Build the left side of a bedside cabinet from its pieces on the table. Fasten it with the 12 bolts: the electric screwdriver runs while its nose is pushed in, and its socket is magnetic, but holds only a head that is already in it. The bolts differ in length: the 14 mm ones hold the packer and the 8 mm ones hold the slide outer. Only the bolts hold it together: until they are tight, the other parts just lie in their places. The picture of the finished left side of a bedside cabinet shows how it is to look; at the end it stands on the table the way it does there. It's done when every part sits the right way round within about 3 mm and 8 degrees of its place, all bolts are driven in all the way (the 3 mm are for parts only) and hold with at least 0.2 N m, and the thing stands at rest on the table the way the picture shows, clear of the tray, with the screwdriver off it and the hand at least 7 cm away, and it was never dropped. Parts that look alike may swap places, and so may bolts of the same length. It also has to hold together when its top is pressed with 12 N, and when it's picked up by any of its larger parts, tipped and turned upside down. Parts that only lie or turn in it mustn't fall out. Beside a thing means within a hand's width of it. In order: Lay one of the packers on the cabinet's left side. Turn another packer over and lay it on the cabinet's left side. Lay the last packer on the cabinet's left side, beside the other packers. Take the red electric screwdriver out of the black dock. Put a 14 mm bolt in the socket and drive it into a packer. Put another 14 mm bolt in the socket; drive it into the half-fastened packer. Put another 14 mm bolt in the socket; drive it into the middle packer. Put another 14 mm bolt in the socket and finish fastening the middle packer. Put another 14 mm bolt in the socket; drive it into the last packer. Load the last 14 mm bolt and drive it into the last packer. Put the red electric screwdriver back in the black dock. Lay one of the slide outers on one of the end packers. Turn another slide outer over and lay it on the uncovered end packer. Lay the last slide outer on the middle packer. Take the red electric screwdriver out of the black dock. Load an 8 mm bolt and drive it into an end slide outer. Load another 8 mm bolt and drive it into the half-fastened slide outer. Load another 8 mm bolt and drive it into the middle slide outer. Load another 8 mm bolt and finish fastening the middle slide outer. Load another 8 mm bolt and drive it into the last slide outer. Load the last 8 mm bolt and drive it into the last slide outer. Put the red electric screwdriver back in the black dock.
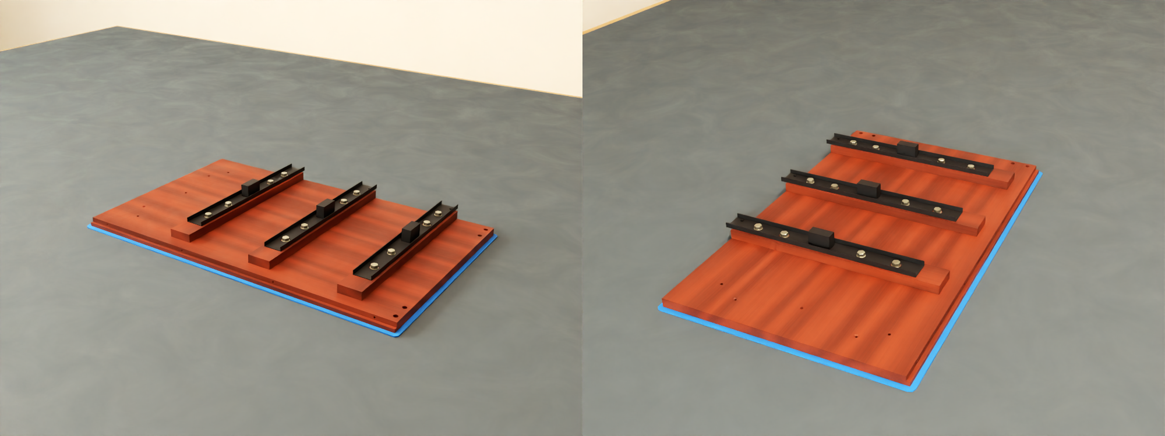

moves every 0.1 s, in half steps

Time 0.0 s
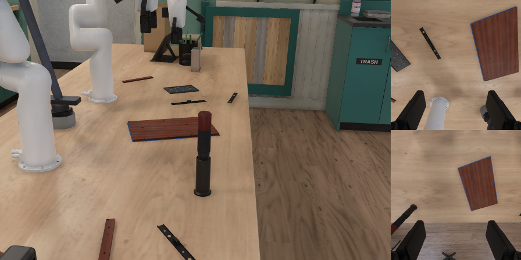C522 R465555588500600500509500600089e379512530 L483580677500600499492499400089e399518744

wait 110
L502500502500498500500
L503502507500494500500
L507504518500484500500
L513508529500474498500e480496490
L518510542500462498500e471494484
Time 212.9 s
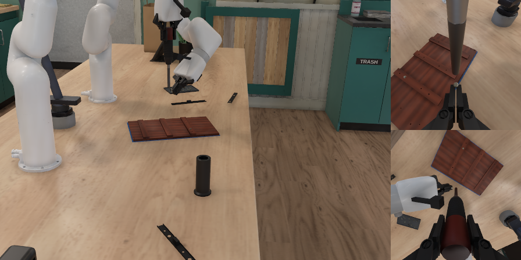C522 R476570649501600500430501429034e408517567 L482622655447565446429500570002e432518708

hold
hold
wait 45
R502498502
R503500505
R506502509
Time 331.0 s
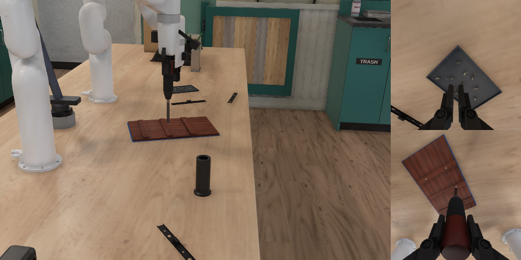C522 R479592611499600501478501403034e391511553 L479636752499600497543503590007e405511718

L502490502478578500500
L502490498478578498500
L500490500476578495500
L502490498475580491500
L502490502476576489500
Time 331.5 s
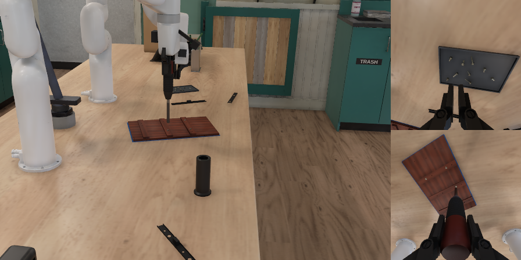C522 R479592611499600501478501403034e391511553 L479633752494598480591514540007e410511718

L502490500476574487500
L502490500476568487500
L500492502478558487500
L500496500484542491500
L500498500491524494500
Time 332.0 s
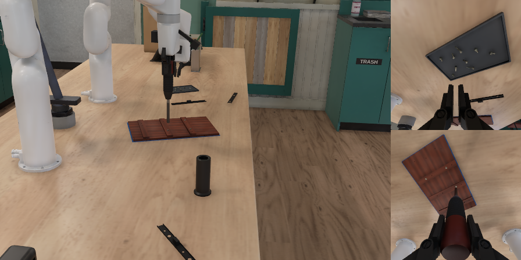C522 R479592611499600501478501403034e391511553 L479631753490594466599505484007e417513719

L500498498496510497500
hold
hold
L500500500500500500500
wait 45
L498504498
L497510495
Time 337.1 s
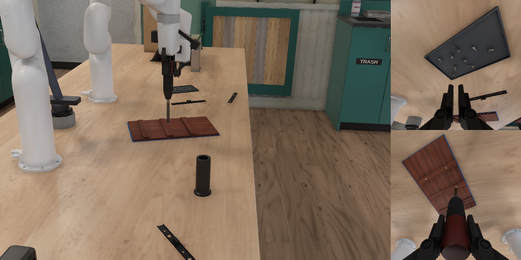C522 R479592611499600501478501403034e391511553 L479632752490593465598503480007e417513719

L496522491500498500500
L498530487500496500500
L495540483500494500500
L494544480500494500500
L493542482500496500500
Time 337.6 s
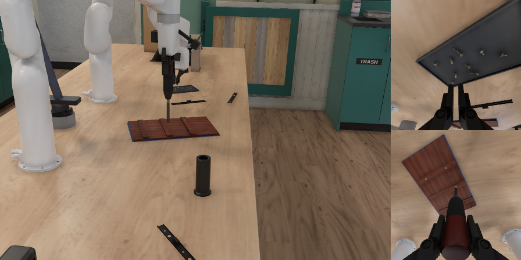C522 R479592611499600501478501403034e391511553 L478641748491593465599504484007e421514719

L495538483500496500500
L498526491
L497520495
L500512500
L500508500
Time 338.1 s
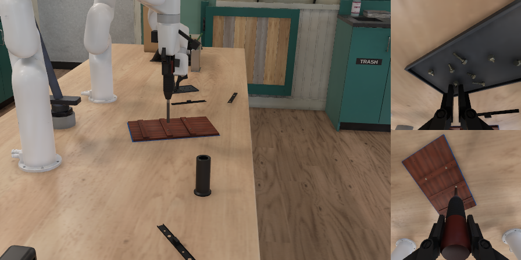C522 R479592611499600501478501403034e391511553 L478646746491593465599504485007e425515719

hold
L500502500
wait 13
L498498502
L498498502498500500503
L500498500498500500503
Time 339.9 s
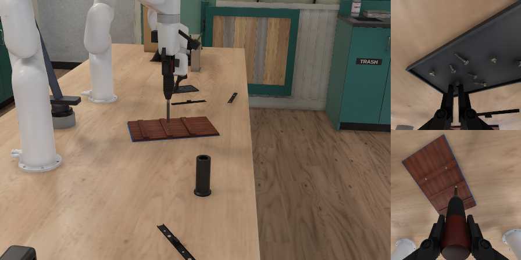C522 R479592611499600501478501403034e391511553 L477646747491593464599503485009e425515719

L502500500500500500503
L502498500500500500496
hold
L500500500
hold
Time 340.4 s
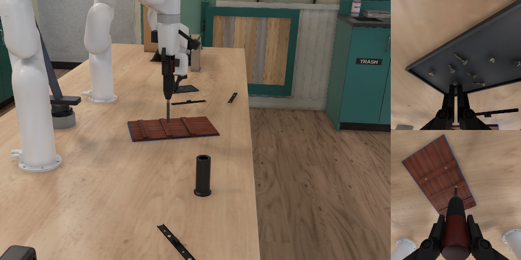C522 R479592611499600501478501403034e391511553 L478646747491593464599503485004e425515719

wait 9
L500500502
hold
L499500504
L501500504
L501500506
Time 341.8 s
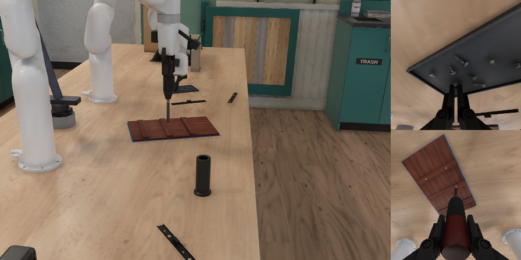C522 R479592611499600501478501403034e391511553 L478646747491593464599503485004e425515720

L499502504
hold
L500504500
hold
hold
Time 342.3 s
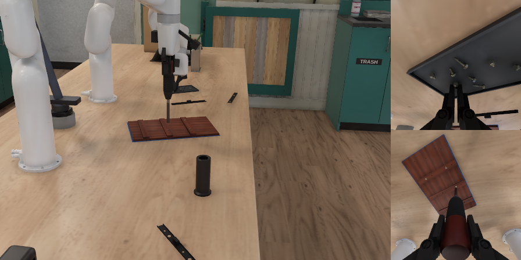C522 R479592611499600501478501403034e391511553 L478646748491593464599503485004e426516720

L500502500502500500495
hold
L500502500500500500500
hold
hold
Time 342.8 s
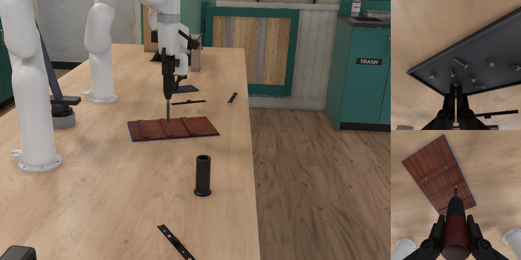C522 R479592611499600501478501403034e391511553 L478647748491593464599503485002e426516720

hold
hold
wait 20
L498500500
L498494500
L498486498500498502500
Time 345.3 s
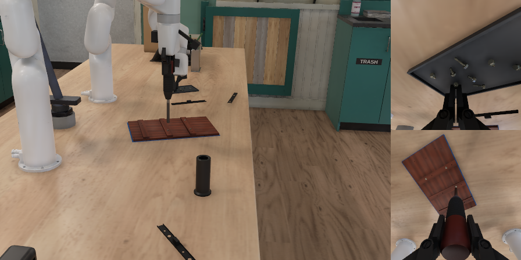C522 R479592611499600501478501403034e391511553 L477646748491593464599504485002e425515720

L504474493499494504500
L504466480500486510500
L507466463500472520500
L509472443498460532500
L511478425498448540500
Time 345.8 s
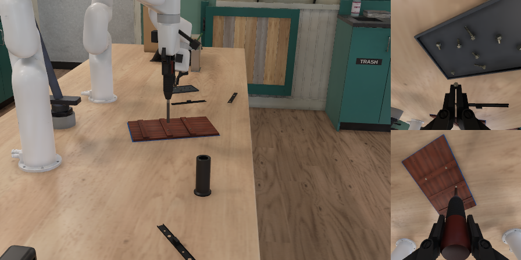C522 R479592611499600501478501403034e391511553 L479639740486591461598517504002e421514718

L511480416501442545500
L509482412504440550500
L511484415506440550500
L511484415508440551500
R500496502 L510484410509440555500
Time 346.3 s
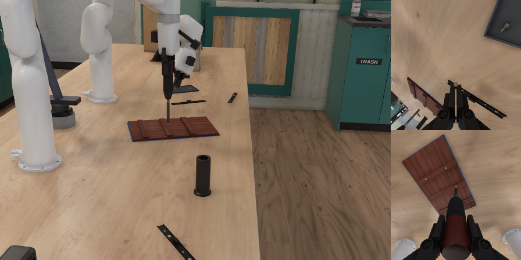C522 R479592611499600501478501403034e391511553 L481634718471583453567553552002e424515714

R496490509500504500500 L511482415512444553500
R494482519500510500500 L511484413513444556500
R491468537500518500500 L512482411517446556500e532514472
R488456551500526500500 L511482413519448559500
R483446566500532500500 L512482411521450559500
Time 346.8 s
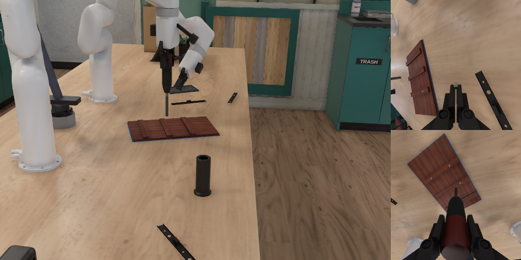C522 R477586618499600502466501406034e392511554 L484629695456572446503561579002e431518708

R482444570500534500500 L511484413523452560500
R483442574500536500500 L511482415525454558500
R484438578500536500500 L513480413527456560500
R487444575500534500500 L511482415527458560500
R495456564500530500500 L507486416527464556500
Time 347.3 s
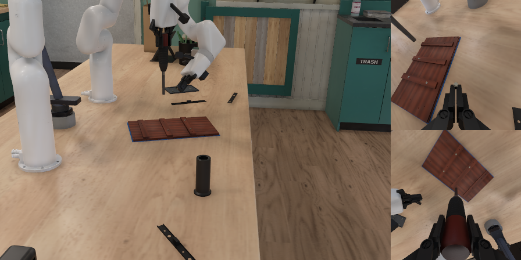C522 R472572636500600501438501421034e398512559 L487625673445558441445528579002e439523701

R503470556500522500500 L499488422524472546500
R511486547500514500500 L491492433516480534500
R517500536 L481496451508488520500
R521506529e534514515 L477498463504494509500
R517506518 L478500475
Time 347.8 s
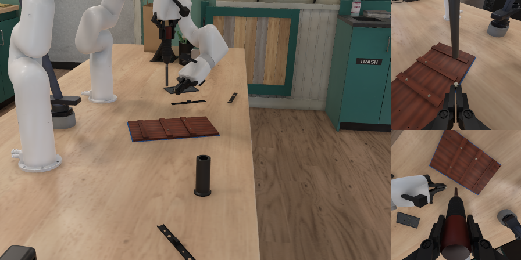C522 R475569648500600501430501429034e408516565 L484623657439550439429501571002e440524697

R513504509 L485500485
hold
hold
hold
hold
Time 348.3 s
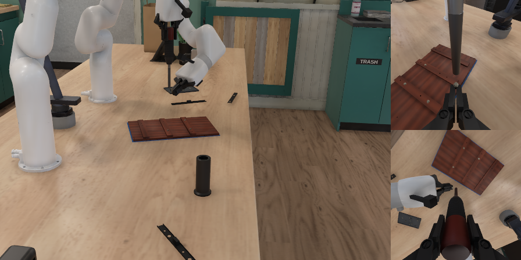C522 R477570649500600502430501429034e410517566 L482623655440551438429501570002e439523697

hold
hold
hold
hold
hold
hold
R500498502
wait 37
R502498500
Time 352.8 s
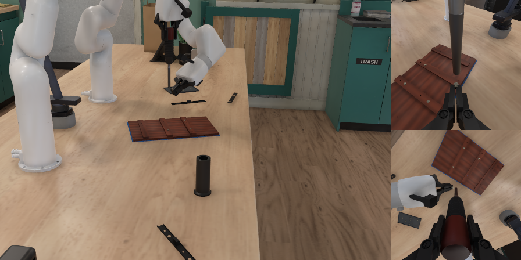C522 R477570649500600502430501429034e410517566 L482623655440551438429501570002e439523697

R505500503
R511504508
R514506511
R510504510
R507504505
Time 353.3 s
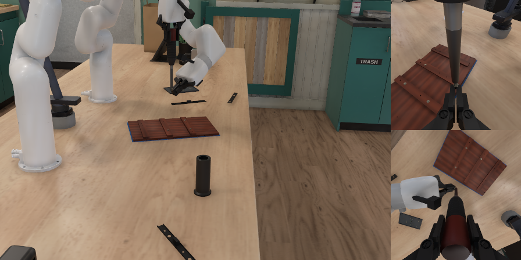C522 R479571651500600501430501429034e412519568 L482623655440551438429501570002e439523697

R502504502 L500498500
R502504500
R500502500
R500502500
hold
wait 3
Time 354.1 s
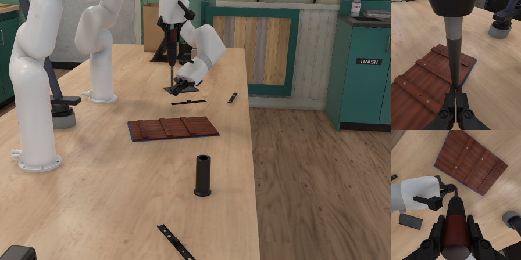C522 R480572651500600501430501429034e413519568 L482623655440551439429501570002e439523697

hold
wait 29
R500500500500478500500
R500500500500448500500
R502500500500428500500
R502500500500422500500
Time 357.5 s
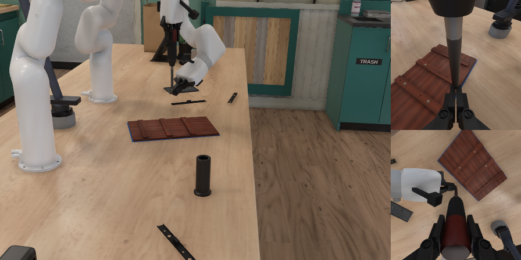C522 R480572651500600502454501411034e413519568 L482623655440551439429501570002e439523697

R500500500500444500500
R500500498500474502500
hold
R500498500500500500500
hold
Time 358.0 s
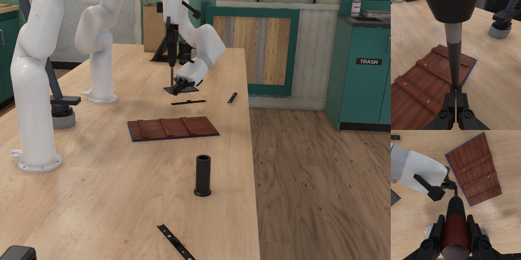C522 R480572651499600502478501402034e414519568 L482623655440551438429501570002e439523697

hold
hold
hold
hold
hold
hold
hold
hold
hold
hold
hold
hold
hold
hold
hold
hold
hold
hold
hold
hold
hold
hold
hold
hold
hold
hold
hold
R500496500
hold
R500494500
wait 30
R500498500 L500502500500500500514
L500504500500500500508
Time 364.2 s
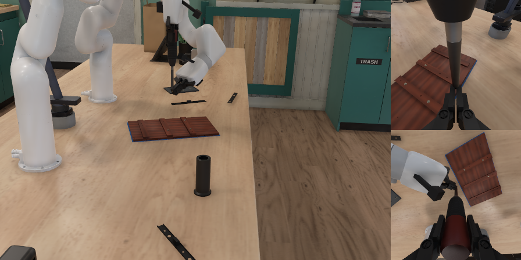C522 R480572651499600502478502402034e414519568 L482623655440550438429501570002e439523697

hold
hold
hold
hold
hold
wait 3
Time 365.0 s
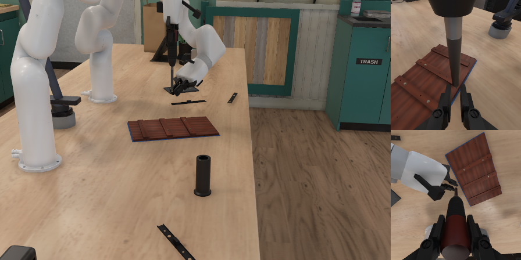C522 R480572651499600502478501402034e414519568 L482623655440550438429501570014e439524697

hold
hold
hold
hold
hold
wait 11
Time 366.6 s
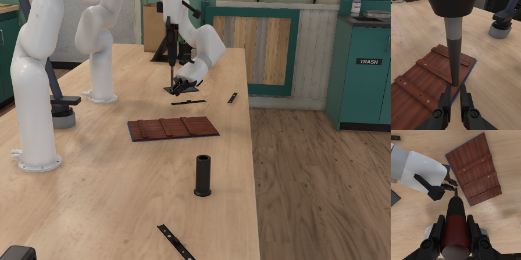C522 R480572651499600502478501402034e414519568 L482623655440550438429501570014e439524697

hold
hold
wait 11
L505500505
R498498498 L512500513
R496496497 L523500527500500498500
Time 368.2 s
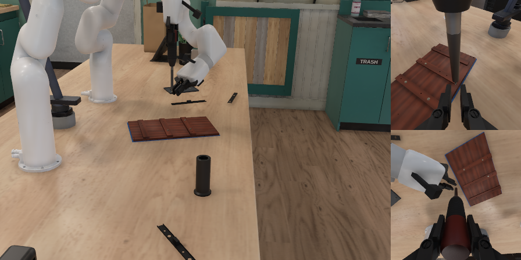C522 R480572651499600502478501402034e414519568 L484623657440551438429501570014e440524697

R495496495 L533500541499500496497
R495494495 L533504560498502487500e509504508
R493496495 L522506574496506477500
R492498490 L510506584493510462507
R491506484 L503506596494512450500
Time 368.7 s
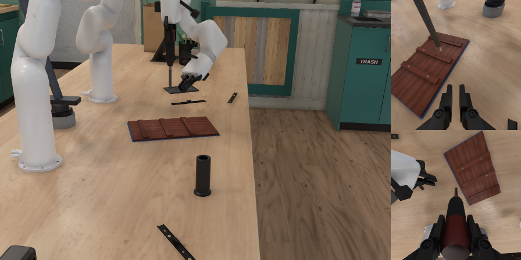C522 R478572649499600502478501402034e412518566 L490624674448560439434518573011e440523701

R488520469 L494508599495516442500
R484536458 L490508600498520440500
R480552447 L487510604502522441500
R479564443 L489510604504524442500
R484562448 L487512604505526444500
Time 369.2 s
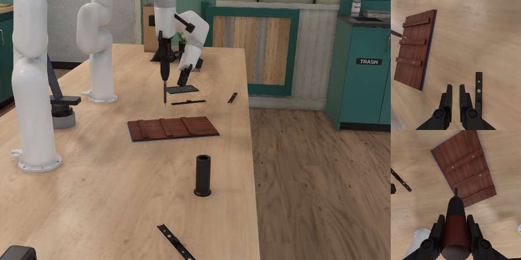C522 R473584637499600502478502402034e402513560 L487627701475580446467546583011e422514710

R487554463 L485512605509526445500
R494536480 L486510601513528445500
R498522491 L485508605515530444500
R500508498 L485506605517530446500
L485506607520530449500
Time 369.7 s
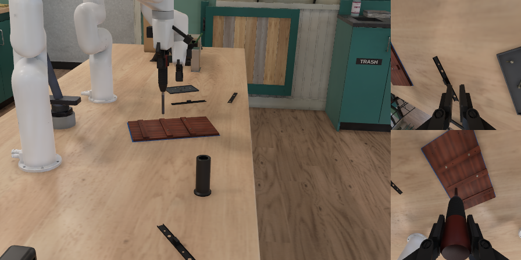C522 R472592634499600502478501403034e398512558 L483629728504591458511541590011e404511718

L487506606524532450500
R500496500 L487506606526530452500
L487506597527528456500e460504518
L489508587526526462500
L494508562520518473500
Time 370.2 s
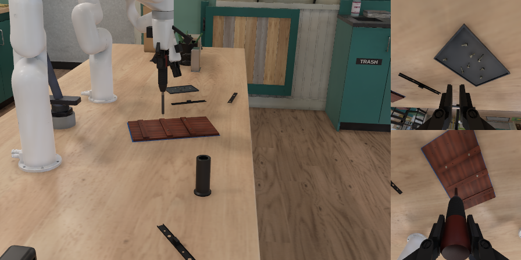C522 R472592634499600502478501402034e398512558 L480631753531592474545510589011e393511722

L498504542514512482500
L502502519508506491500
hold
L500500500
hold
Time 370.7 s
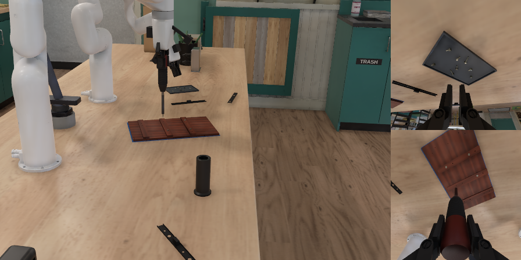C522 R472592634499600502478501402034e398512558 L480631756535591477549504587011e393511724

L500500500
hold
hold
hold
hold
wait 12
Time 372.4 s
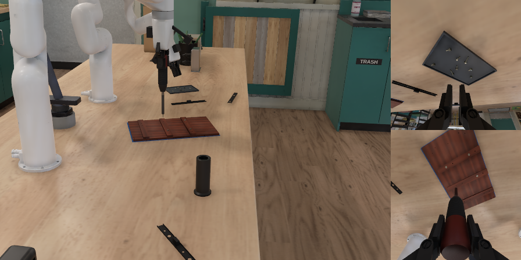C522 R472592634499600502478501402034e398512558 L480631756535591477549504587011e393511723

hold
hold
hold
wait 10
R500500500
R500504500
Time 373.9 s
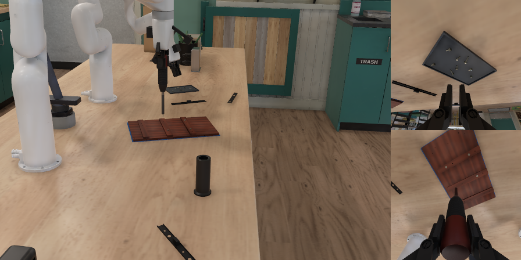C522 R472592634499600502478501402034e398512558 L480631756535591477549504587011e393511723

R502508500
R502510500
R500510500
R500510500
R500510500
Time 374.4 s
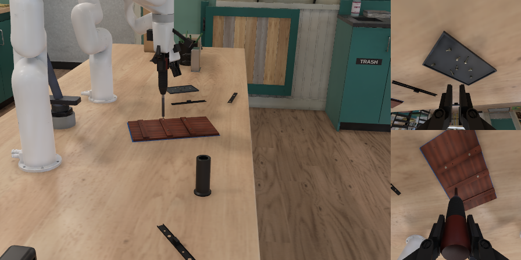C522 R472595634499600502478501402034e399512558 L480631756535591477549504587011e393511723

R500508500
R500508500
R500508500
R500508500
R500506500
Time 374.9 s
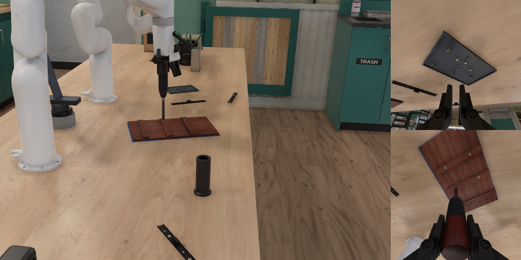C522 R472597634499600501478501402034e400513558 L480631756535591477549504587011e393511723

R500504500
R500504500
hold
R500498500
hold
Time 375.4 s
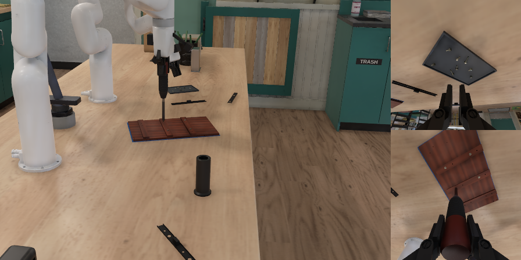C522 R473598634499600501478501402034e400513558 L480631756535591477549504587011e393511723

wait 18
R500500500
R500504500
R500508500
R500512500
hold
hold
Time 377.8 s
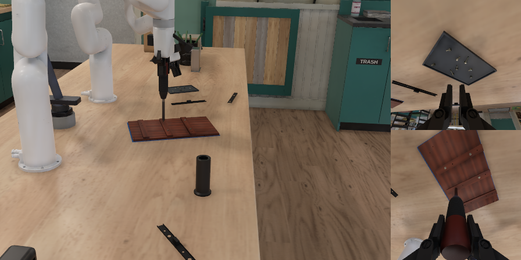C522 R473599634499600501478501402034e401513559 L480631756535591477549504587011e393511723

R498510500
hold
hold
R498510500
hold
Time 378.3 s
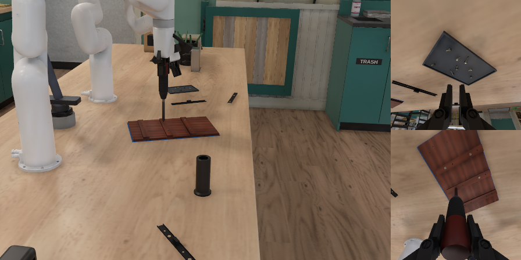C522 R473599634499600501478501402034e401513559 L480631756535591477549504587011e393511723

hold
R498512498
hold
hold
R500510500
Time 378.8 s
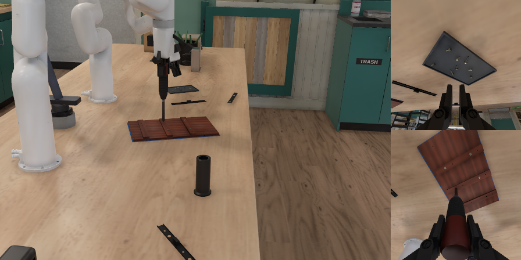C522 R473599634499600501478501402034e401513559 L480631756535591477549504587011e393511723

hold
hold
hold
R498512498
hold
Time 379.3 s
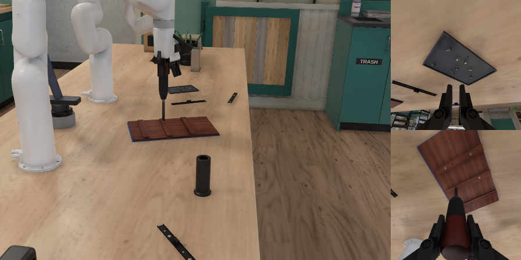C522 R473599634499600501478501402034e401513559 L480631756535591477549504587011e393511723

hold
hold
hold
hold
hold
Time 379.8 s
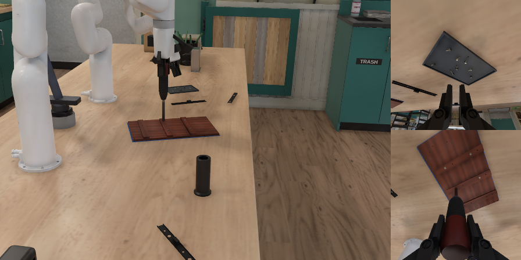C522 R473599634499600501478501402034e401513559 L480631756535591477549504587011e393511723

hold
hold
hold
hold
R498512500
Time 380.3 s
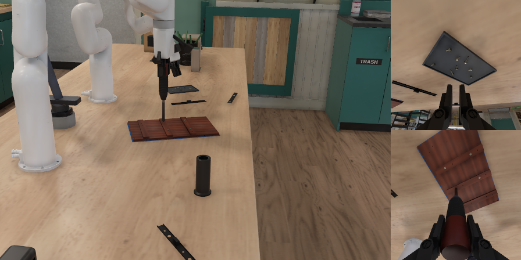C522 R473600634499600501478501402034e401513559 L480631756535591477549504587011e393511723

hold
hold
hold
hold
hold
